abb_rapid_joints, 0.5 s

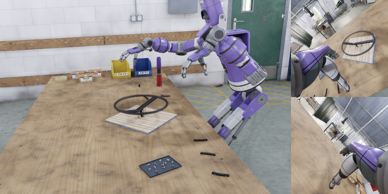R joints 76 58 -30 88 60 -47 -6, 665 -375 192, 42 -7 -91, 87 32 38, 96, tips 15 -12 123, 21 106 124, 4 106 125, -13 107 122. L joints 27 68 47 116 77 -100 10, 397 455 280, 0 0 -100, -100 0 0, 96, tips 15 12 123, 21 -106 124, 4 -106 125, -13 -107 122. Torso joints 362. Base. Camera 837 1813 646, -13 -94 -32, -99 15 -4
T_ROB_R: MoveAbsJ [76.2,58.5,-30.0,88.2,60.3,-47.5,-5.8], vmax, fine, tool0;
T_ROB_R: g_MoveTo 96.0;
T_ROB_R: Set_thumb [15.1,-12.1,123.1];
T_ROB_R: Set_index [21.1,105.8,124.2];
T_ROB_R: Set_middle [4.0,106.3,125.3];
T_ROB_R: Set_ring [-12.5,106.8,121.6];
T_ROB_L: MoveAbsJ [27.2,68.2,46.8,116.1,76.8,-100.3,9.7], vmax, fine, tool0;
T_ROB_L: g_MoveTo 96.0;
T_ROB_L: Set_thumb [15.0,12.0,123.1];
T_ROB_L: Set_index [21.1,-105.7,124.2];
T_ROB_L: Set_middle [4.0,-106.2,125.3];
T_ROB_L: Set_ring [-12.6,-106.9,121.5];
Set_torso [362.3];
Set_base [0.0,0.0,0.0];

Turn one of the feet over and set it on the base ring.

T_ROB_R: MoveAbsJ [73.2,56.1,-18.2,83.2,69.8,-68.5,9.6], vmax, fine, tool0;
T_ROB_R: Set_thumb [14.9,-11.9,123.1];
T_ROB_R: Set_index [21.1,105.6,124.3];
T_ROB_R: Set_middle [3.9,106.2,125.3];
T_ROB_R: Set_ring [-12.6,106.7,121.6];
T_ROB_L: MoveAbsJ [27.2,68.3,46.9,116.0,76.9,-100.3,9.7], vmax, fine, tool0;
